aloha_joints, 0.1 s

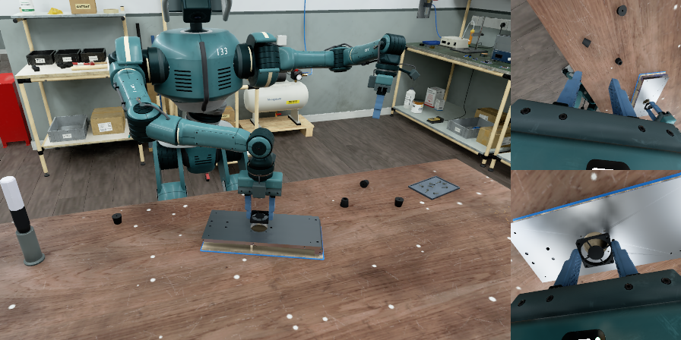R joints 76 -4 -88 61 -104 85 -93, 494 74 79, 0 0 -100, 38 92 0, 48. L joints 114 103 -95 105 -82 101 58, 313 514 261, 12 -16 -98, 79 -58 19, 45. Torso joints 375. Base. Camera 1296 -184 656, -85 26 -47, 29 96 1
[1.985, 1.804, -1.656, 1.831, -1.424, 1.770, 1.009, 0.40, 1.321, -0.064, -1.534, 1.063, -1.814, 1.491, -1.620, 0.44, 0.375, 0.000, 0.000, 0.000]

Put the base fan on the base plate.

[1.950, 1.857, -1.796, 1.856, -1.474, 1.593, 1.342, 0.40, 1.317, -0.065, -1.537, 1.058, -1.816, 1.487, -1.622, 0.35, 0.377, 0.000, 0.000, 0.000]
